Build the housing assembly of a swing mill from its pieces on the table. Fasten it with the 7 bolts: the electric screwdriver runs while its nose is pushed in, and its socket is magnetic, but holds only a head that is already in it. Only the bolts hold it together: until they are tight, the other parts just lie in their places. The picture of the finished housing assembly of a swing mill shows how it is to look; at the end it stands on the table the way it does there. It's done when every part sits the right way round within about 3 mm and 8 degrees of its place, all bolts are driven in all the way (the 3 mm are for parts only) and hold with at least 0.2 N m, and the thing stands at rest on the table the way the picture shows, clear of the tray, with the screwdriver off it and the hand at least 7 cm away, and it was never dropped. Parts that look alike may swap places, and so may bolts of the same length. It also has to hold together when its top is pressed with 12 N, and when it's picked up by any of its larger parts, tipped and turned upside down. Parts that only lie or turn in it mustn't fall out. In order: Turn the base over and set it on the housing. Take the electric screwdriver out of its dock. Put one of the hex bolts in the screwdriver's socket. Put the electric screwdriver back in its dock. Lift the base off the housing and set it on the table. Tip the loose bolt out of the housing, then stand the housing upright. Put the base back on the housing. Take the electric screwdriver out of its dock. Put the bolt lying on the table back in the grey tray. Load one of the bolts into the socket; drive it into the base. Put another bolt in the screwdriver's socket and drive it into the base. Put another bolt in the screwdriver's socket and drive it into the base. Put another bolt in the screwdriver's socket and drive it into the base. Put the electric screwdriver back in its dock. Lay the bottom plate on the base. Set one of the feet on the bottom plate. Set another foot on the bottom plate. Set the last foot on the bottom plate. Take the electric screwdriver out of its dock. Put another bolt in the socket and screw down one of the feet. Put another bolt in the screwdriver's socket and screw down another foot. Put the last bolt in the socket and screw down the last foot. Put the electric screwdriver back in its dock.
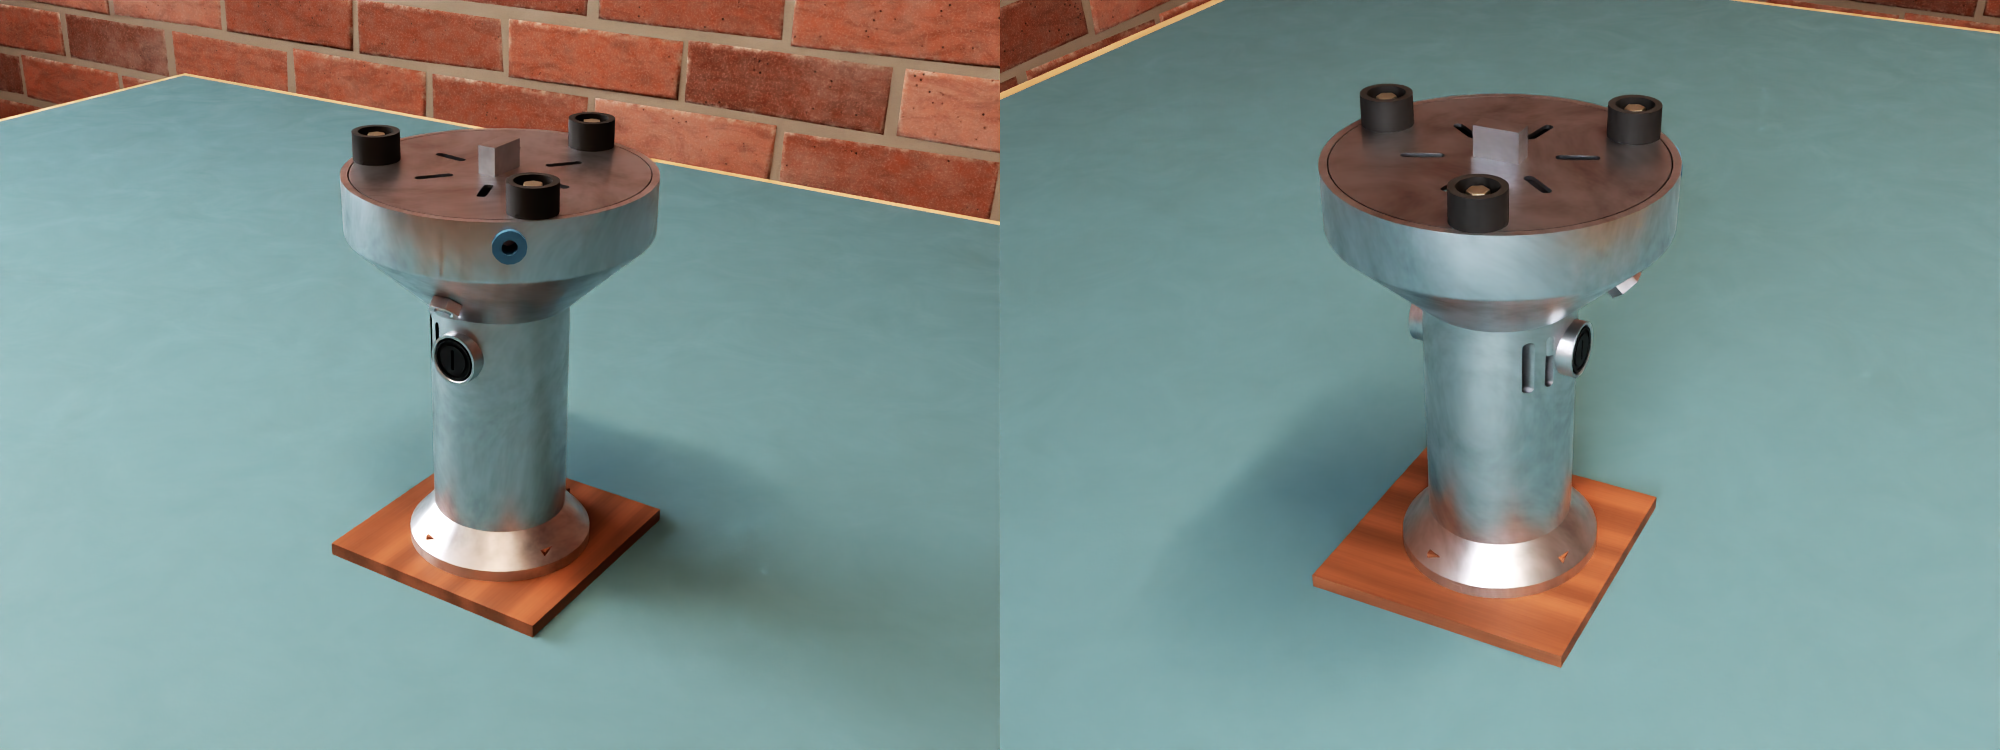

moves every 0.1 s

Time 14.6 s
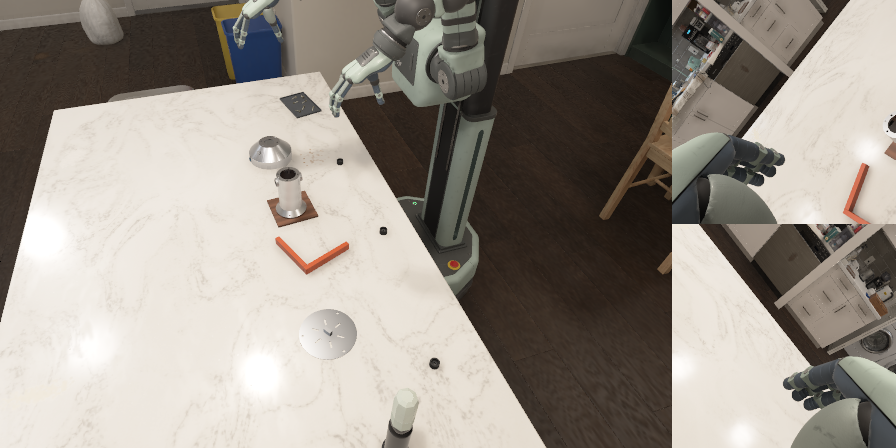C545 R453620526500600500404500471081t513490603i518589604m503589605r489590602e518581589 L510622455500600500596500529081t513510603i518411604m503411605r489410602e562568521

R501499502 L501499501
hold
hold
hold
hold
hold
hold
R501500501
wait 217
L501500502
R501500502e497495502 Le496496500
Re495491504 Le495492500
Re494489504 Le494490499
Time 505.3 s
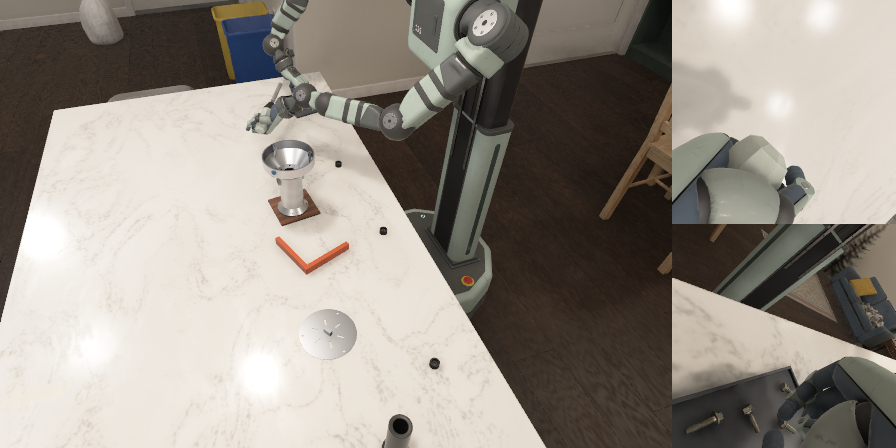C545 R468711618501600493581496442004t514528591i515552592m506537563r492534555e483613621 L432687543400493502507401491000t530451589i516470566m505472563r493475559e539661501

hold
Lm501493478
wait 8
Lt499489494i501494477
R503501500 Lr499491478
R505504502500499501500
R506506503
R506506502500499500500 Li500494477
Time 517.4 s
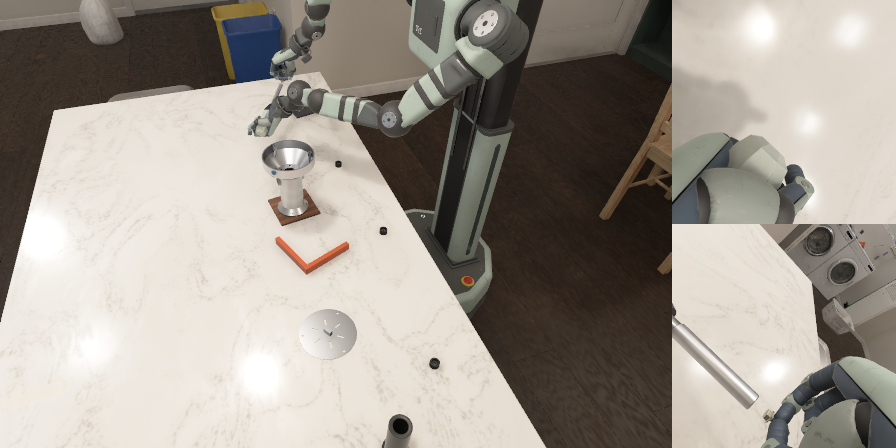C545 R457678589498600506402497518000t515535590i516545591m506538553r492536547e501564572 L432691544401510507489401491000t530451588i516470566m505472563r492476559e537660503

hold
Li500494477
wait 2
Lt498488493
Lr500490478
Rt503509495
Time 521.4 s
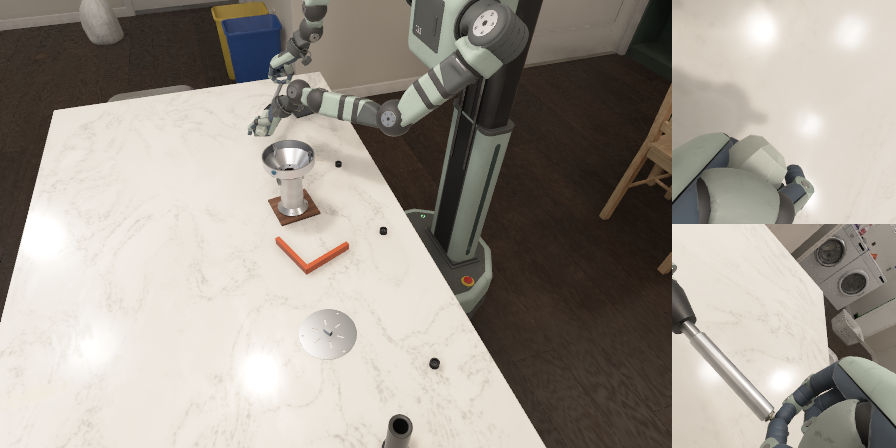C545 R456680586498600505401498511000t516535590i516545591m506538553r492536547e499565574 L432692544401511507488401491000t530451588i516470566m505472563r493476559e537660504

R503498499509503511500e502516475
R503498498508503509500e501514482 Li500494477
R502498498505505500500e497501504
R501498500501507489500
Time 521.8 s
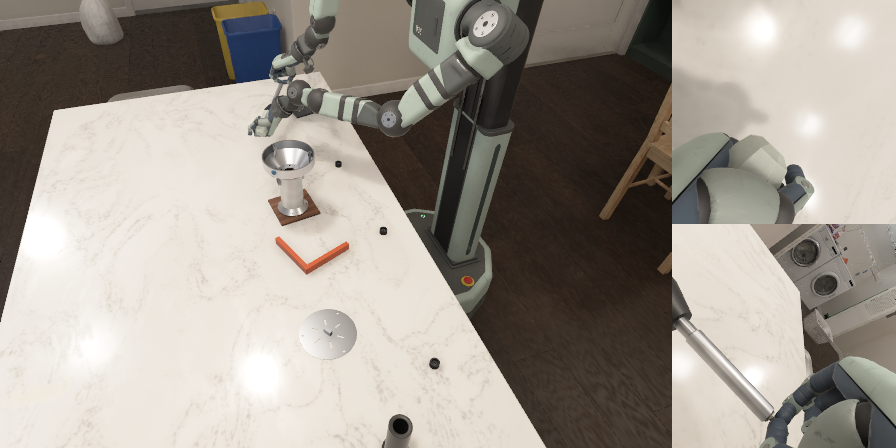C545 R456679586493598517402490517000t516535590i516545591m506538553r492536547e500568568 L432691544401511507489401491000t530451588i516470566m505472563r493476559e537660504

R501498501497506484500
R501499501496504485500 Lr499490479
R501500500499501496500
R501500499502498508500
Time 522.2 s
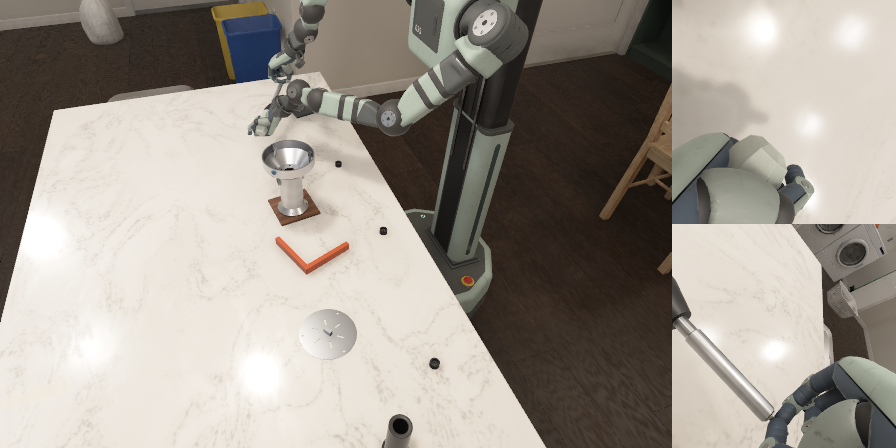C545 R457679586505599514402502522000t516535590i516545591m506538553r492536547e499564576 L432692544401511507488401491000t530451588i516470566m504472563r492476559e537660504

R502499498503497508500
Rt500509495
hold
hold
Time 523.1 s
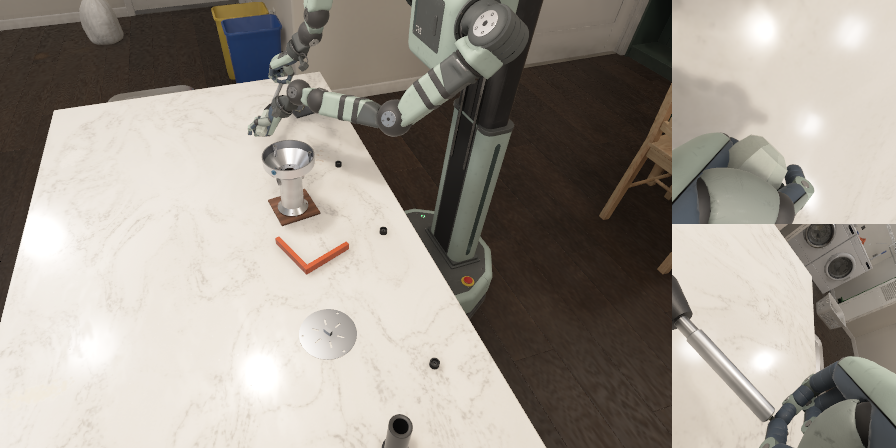C545 R457679586500599516402497519000t516535590i516545591m506538553r492536547e499565573 L432692544401511507488401491000t530451588i517470566m504472563r492476559e537659504

Lr500490479
Lm501492478
Lt498489494i500494477
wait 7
Rt500505497i501495496 Lm500492478
Rt500501500i500499500
Rt500499500i500501500
hold
Rt500498500i500501500
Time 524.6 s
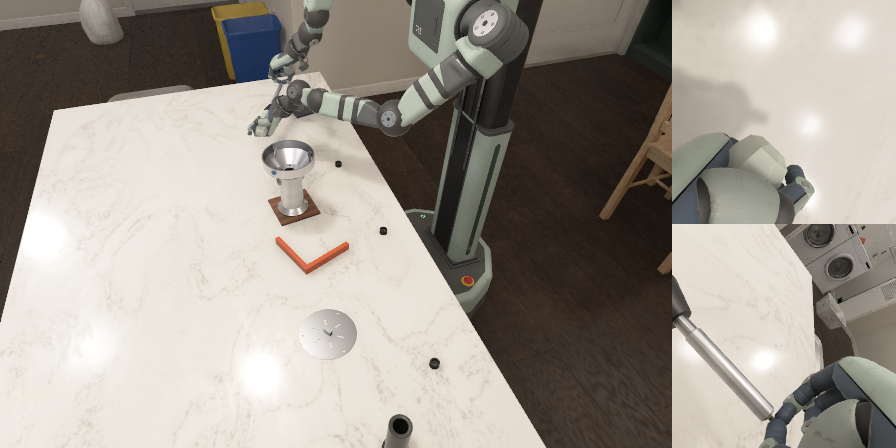C545 R457679586500599516402497520000t516534590i516546591m506538553r492536547e499565573 L432692544401511507488401491000t530451589i517470566m505472563r493476559e537660504

Ri500502500 Li499494477
Rt500495500i499505500
Rt499492501i499506500m500499504r500499504
Rm500498506 Li500494477
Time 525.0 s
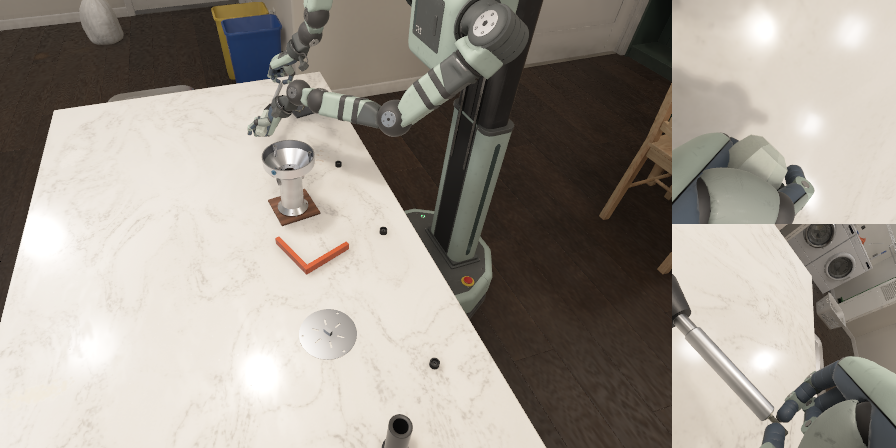C545 R457679586500599516402497520000t516531590i515549591m506538553r492536547e499565573 L432692544401511507488401491000t530451589i516470566m504472563r493476559e537660504

Rt499496501i500502501m500498506r500499504
Rt499499500i500501501m499500505r500499505
Rm499501504
hold
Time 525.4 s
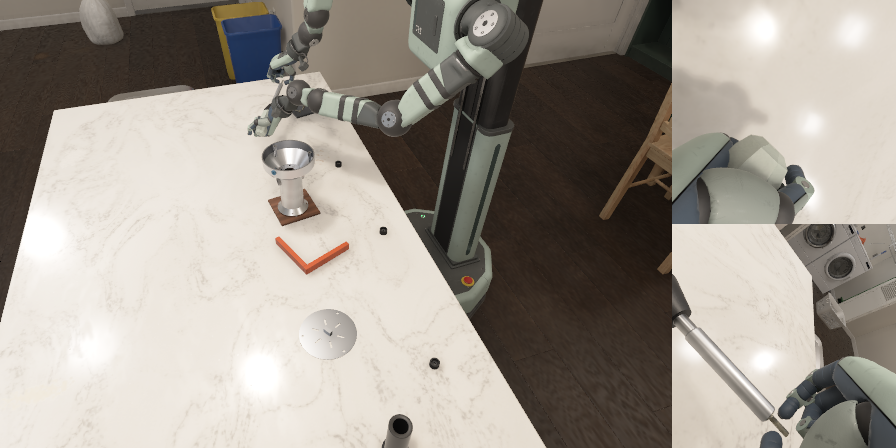C545 R457679586500599516402497520006t515526591i515553592m505536560r492534554e499566573 L432692544401511507488401491000t530451589i516470566m504472563r493476559e537660504

Rr500500502
hold
hold
hold
hold
hold
hold
Lm501492478
hold
Lr499490479
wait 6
Lm500492478
hold
Lr500490479
Li501494477
hold
hold
hold
Li500494477
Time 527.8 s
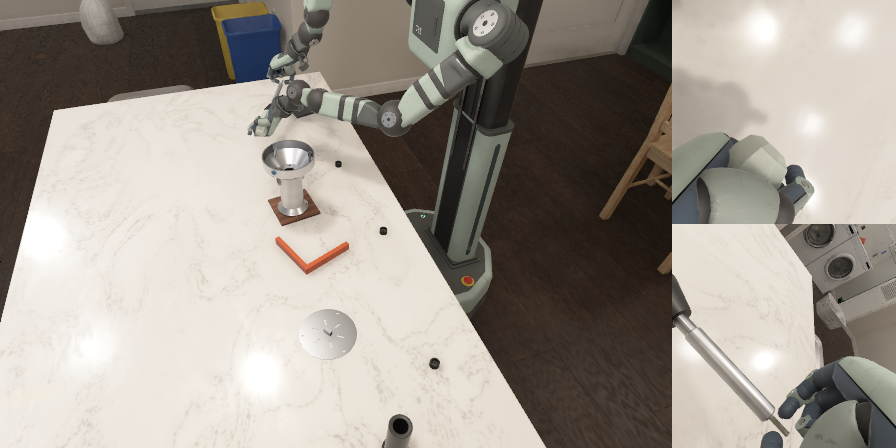C545 R457679586500599516402497520006t515526590i515553592m505537562r492534556e499565573 L432692544401511507488401491000t530451589i517470566m504472563r493476559e537660504

Lt499489494
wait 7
Lt498489493i499494477
hold
Lm501492478
hold
hold
Li500494477r499490479
hold
hold
hold
Lt498489495
Lm500492478
hold
hold
Lt497488493
hold
hold
Lr500490479
hold
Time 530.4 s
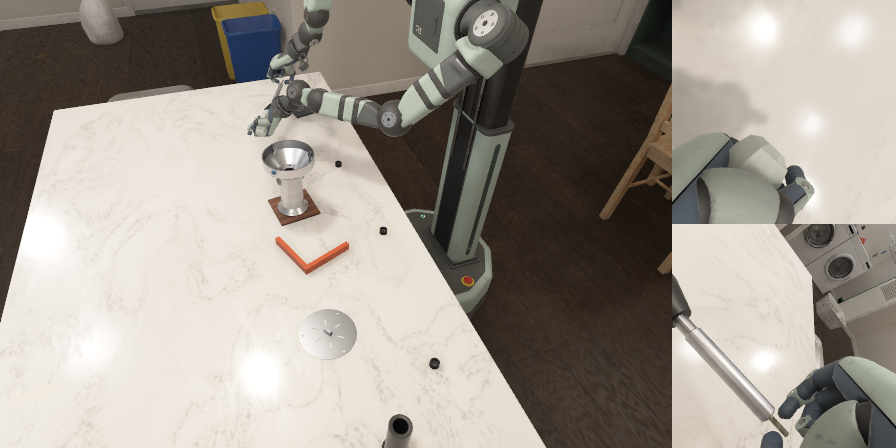C545 R457679586500599516402497520006t515526590i515553592m505537562r492534556e499565573 L432692544401511507488401491000t530451589i516470566m504472563r493476559e537660504

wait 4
R502497499 L501498497t498488493
R502493499 L500498489
R503487499 L499496481500500501500
R503481498 L500486476498501503500
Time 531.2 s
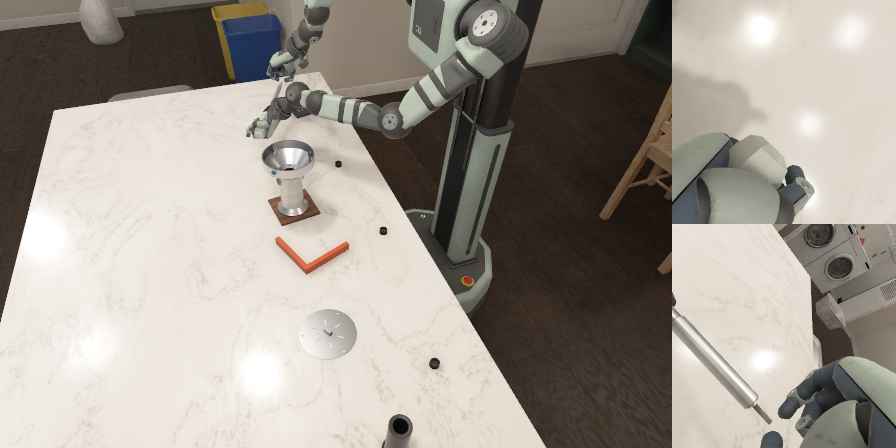C545 R457676586500599516402497520006t515526590i515553592m505537562r492534556e501563573 L432691540401510507489401491000t530451589i516470566m504472563r493476559e538660501

R504478494 L502474475495503505500t499488493
R508480485 L506462478492504508500i501494477
R512485476499499500500 L509456482489505510500
R514487471499498501500e514492491 L510454484488506511500m501492478
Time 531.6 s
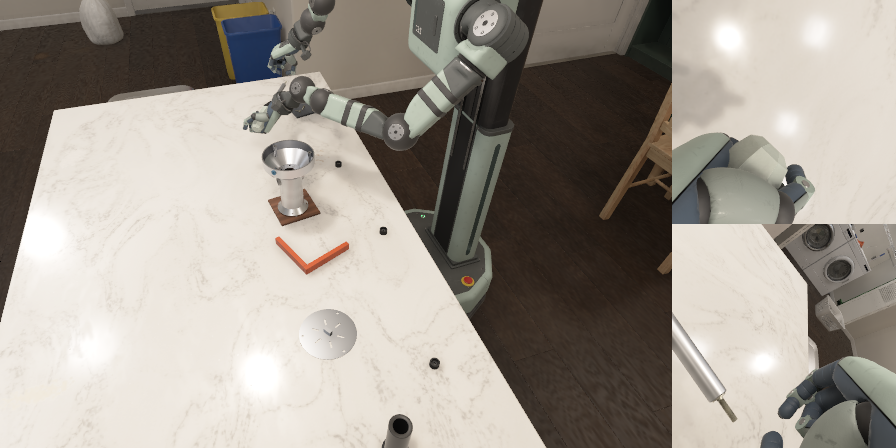C545 R460668580500599515402497519006t515526590i515553592m505537562r492534556e508556572 L434676530401500513501400504000t531451589i517470566m504473562r493476559e540661489

R515487468499498501500e512492495 L510452483488506512500t498488493
R515488467499497500500e509493499 L511455482487506512500i500494477
R514488467498496500500e506495501 L512456481486507514500
R514490468497495501500 L512456481485508515500
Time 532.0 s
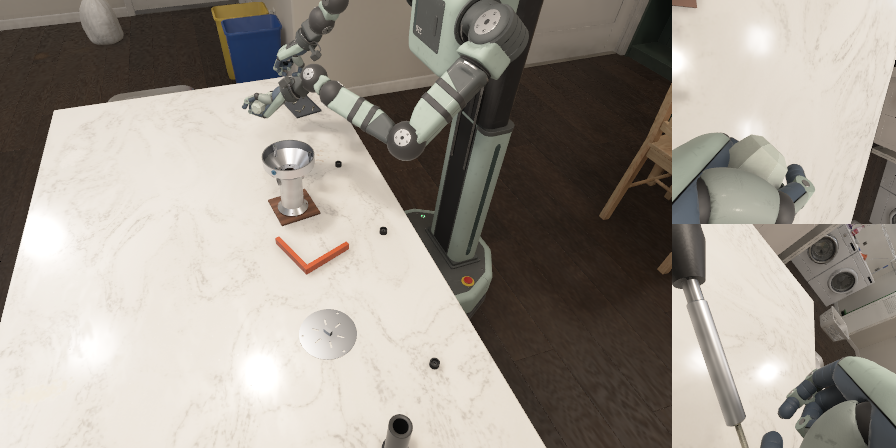C545 R465663567499599514401497515006t515526590i515553592m505537562r492534556e513553571 L438658524404486523519404521000t531451589i517470566m505473562r493476559e541656473

R514491468497494501500e504497499 L512455479484508515500
R515489469497494501500e502497503 L515456477484508516500
R515488470497493501500 L517456475483509517500
R515489471497492501500e506496500 L518458475482509517500
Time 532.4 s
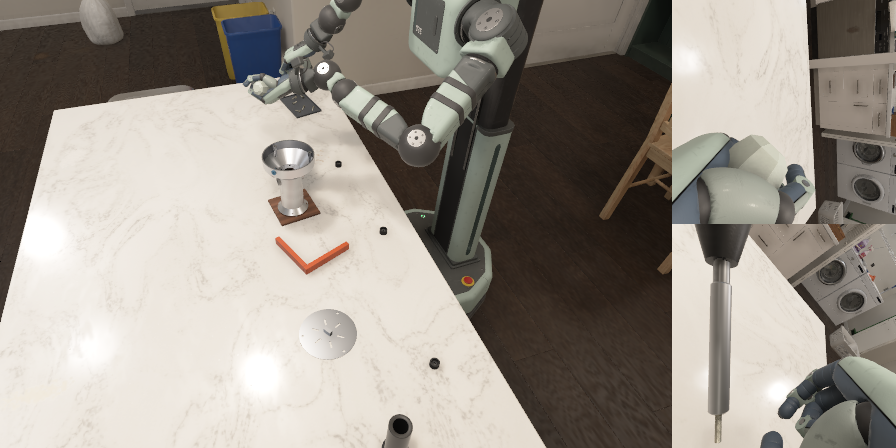C545 R471659553496600509400496506006t515526590i515553592m505537562r492534556e517551570 L444638514413471540545420539000t531451589i517470566m505473562r493476559e546647455

R516490471496491501500e500499503 L518461475482509518500
R516491470495490501500 L517464475481510519500r499490480
R515491469495490502500 L516468476481510519500i499494477m500492479
R514490469494489502500 L516472475481510519500
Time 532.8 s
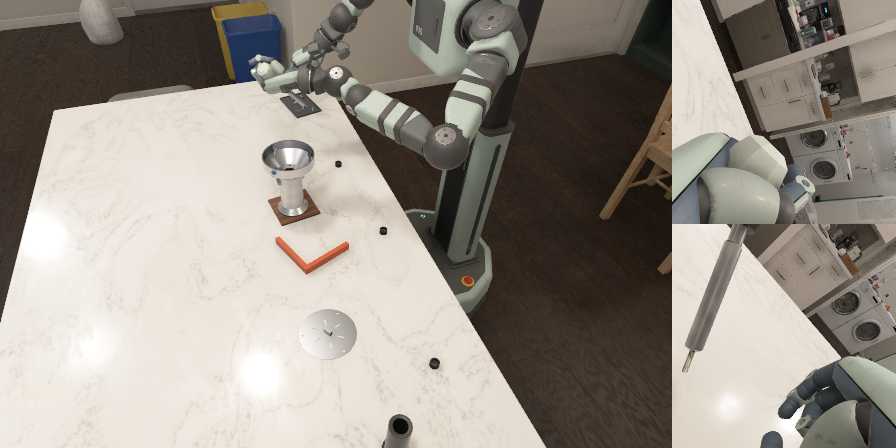C545 R478654537493600502401493490006t515526590i515553592m505537562r492534556e520549569 L453620502433463564573455551000t531451589i517470566m505473562r493476558e557637441

R514490470494488502500 L516476475481510519500t498488492
R513491472494487502500 L516481475481510519500
R513491474494487502500 L516488476480510519500
R511491476494488502500 L516496477480509519500i500494477
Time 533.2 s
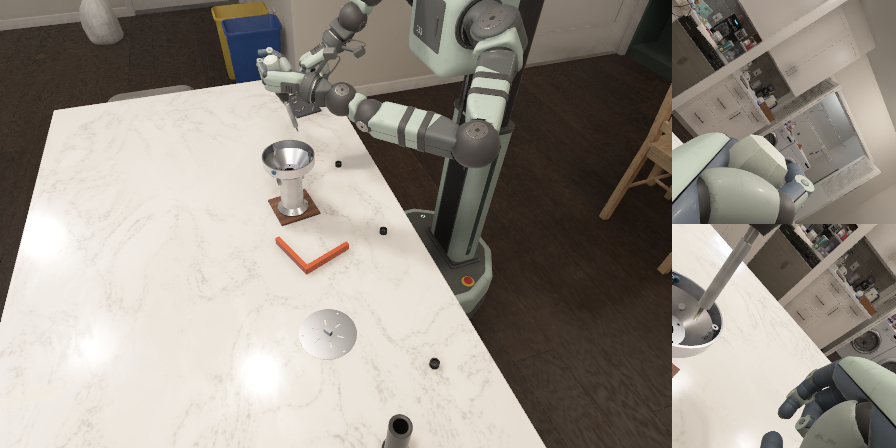C545 R483651525491599493404489474006t515526590i515553592m505537562r492534556e522548569 L460613492451467581587489548000t531450588i516470566m504473562r492476558e568630433

R510491477494489501500 L514506480483508516500t498489494
R508492480495490501500 L508520489489506510500
R507493483495491501500 L503530497495503505500e500515505
R508495487496492501500 L501530501
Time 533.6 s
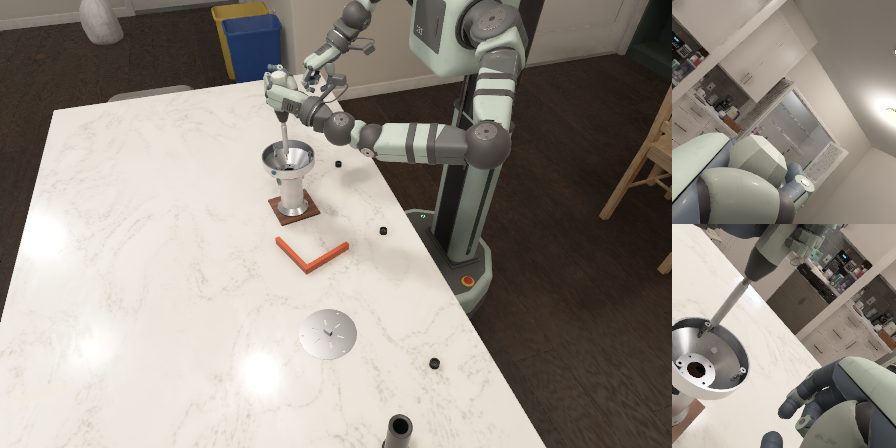C545 R487647513491598482410484459006t515526590i515553592m505537562r492534556e522547570 L465621485466477591591517538000t531450588i516470566m504473562r492476558e571632433

R507495490497493501500 L501524502499501500500t497489494
R507496492497495501500 L502517502
R505497495498497501500 L502510503499500500500m500491480r500489480
L501505503
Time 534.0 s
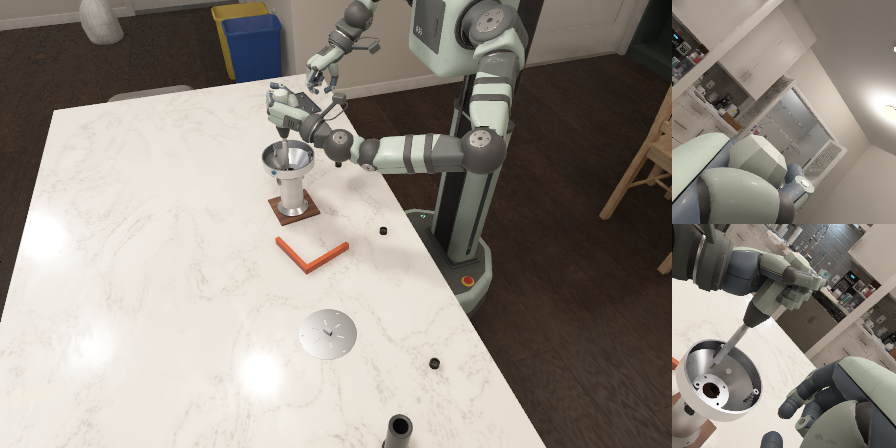C545 R490646508491597478414481452006t515526590i515553592m505537562r492534556e522547571 L465629485466478592591517538000t530450588i516470566m504473562r492476558e571635435

Re494502502 Li501494477
R501499502 Lm501491480
hold
hold
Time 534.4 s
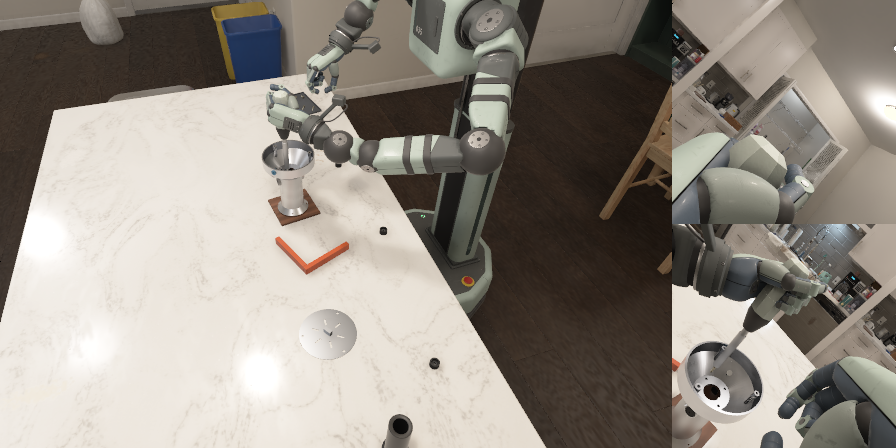C545 R490645508491597478414481452006t515526590i515553592m505537562r492534556e521548571 L465630485466478591591517538000t530450588i517470566m505473562r493476558e571635435

hold
Lt498489494
Lm500491481
Li500494477
hold
hold
Lr500489481
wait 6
Lr499489481
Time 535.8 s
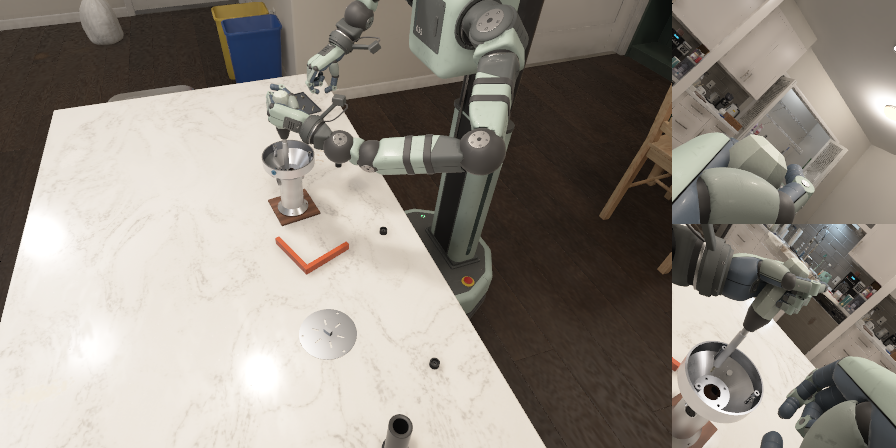C545 R490645508491597478414481452006t515526590i515553592m505537562r492534556e521548571 L465630485466478591591517538000t531450588i517470566m505473562r493476558e571635435

Lm501491482
hold
hold
hold
Lt499489494
hold
hold
Lt498489493
hold
hold
hold
Lm500491482
hold
hold
hold
hold
hold
hold
hold
hold
Lt497489494
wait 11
L502500502
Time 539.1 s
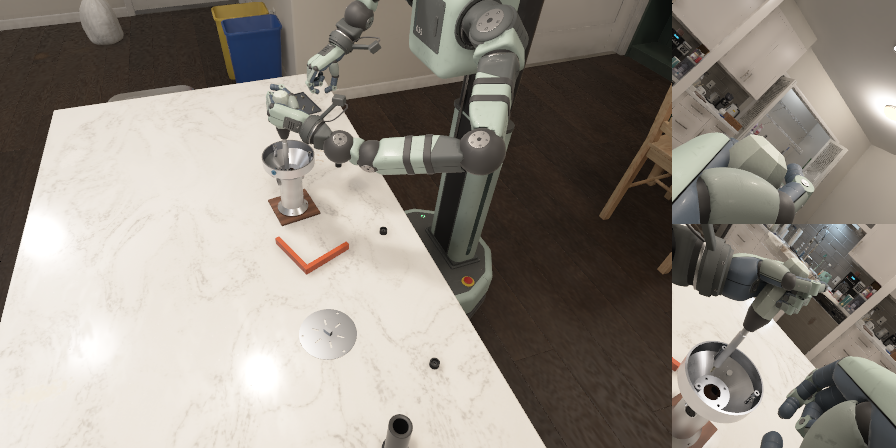C545 R490645508491597478414481452006t515526590i515553592m505537562r492534556e521548571 L465630485466478591591517538000t531450588i517470566m505473562r493476558e571635435

L503502503
L502502504i499494477
L502501503
L502501502
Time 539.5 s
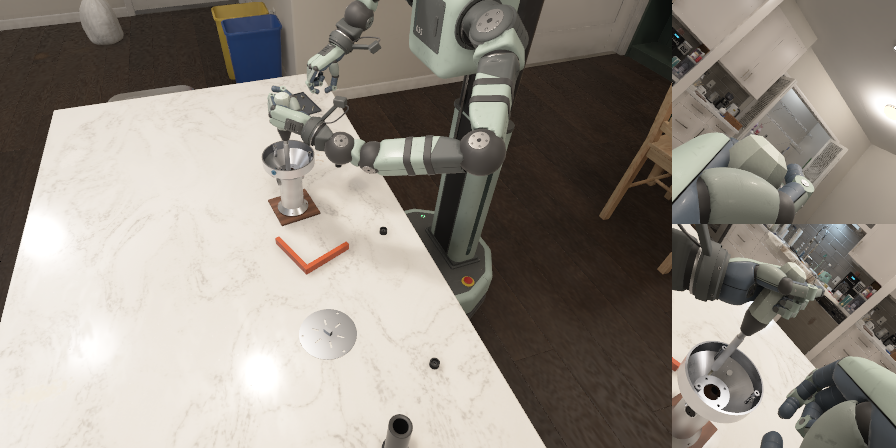C545 R490645508491597478414481452006t515526590i515553592m505537562r492534556e521548571 L466632486466478591591517538000t530450588i516470566m505473562r493476558e571636435

L502502501i500494477
L501502501
L501501502m500491483
L501500502
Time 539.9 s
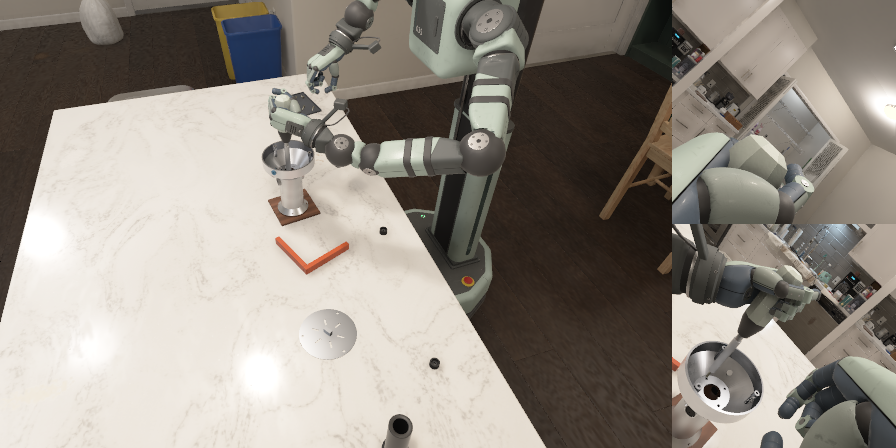C545 R490645508491597478414481452006t515526590i515553592m505537562r492534556e521548571 L466633486466478591591517538000t530450588i516470566m504473562r493476559e571636435

hold
hold
L501499501
L501500502m501491482
L501501502i501494477
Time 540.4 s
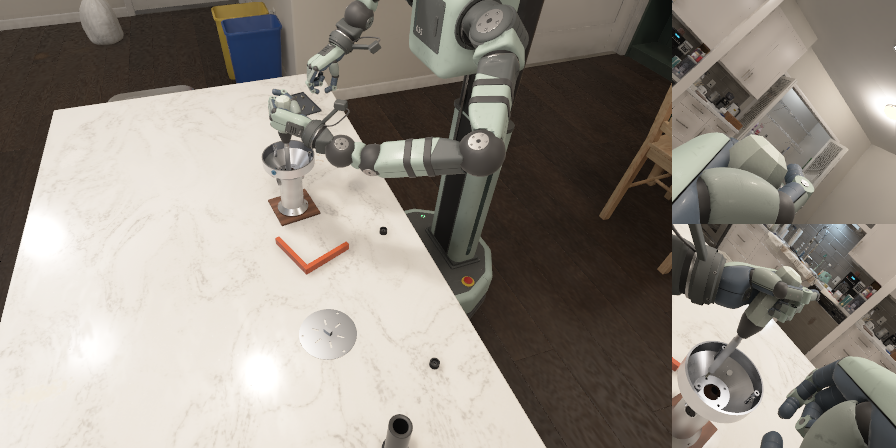C545 R490645508491597478414481452006t515526590i515553592m505537562r492534556e521548571 L466633485466478591591517538000t530450588i516470566m504473562r493476559e571637435

hold
L501498502
Lr500489482
L501498501t498489494
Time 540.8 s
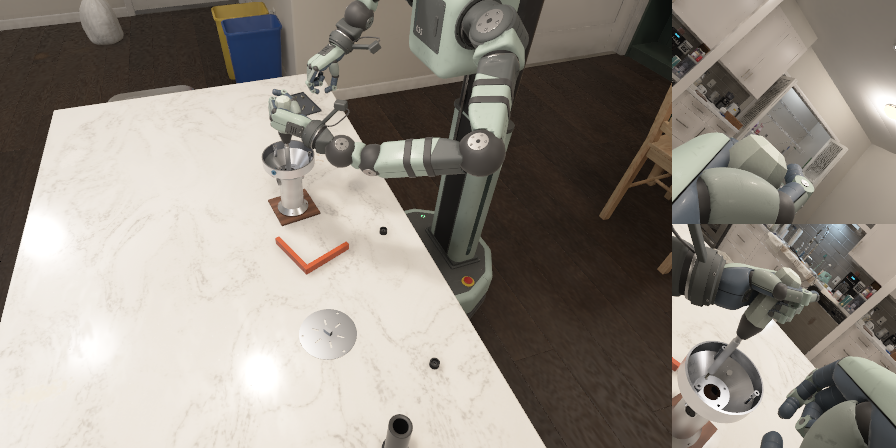C545 R490645508491597478414481452006t515526590i515553592m505537562r492534556e521548571 L466634486466478591591517538000t530450588i517470566m505473562r493476559e571637435

hold
hold
hold
Li500494477
hold
hold
hold
Lm500491482
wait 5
Lr499490481
hold
hold
L500499502
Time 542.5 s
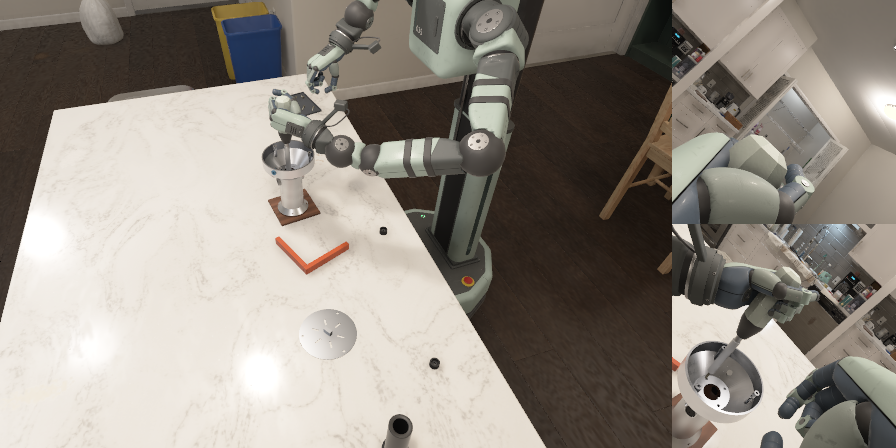C545 R490645508491597478414481452006t515526590i515553592m505537562r492534556e521548571 L466633486466478591591517538000t531450588i517470566m505473562r493476559e571637435

L500500503
L500500504t499489494
L500500504
L501499501
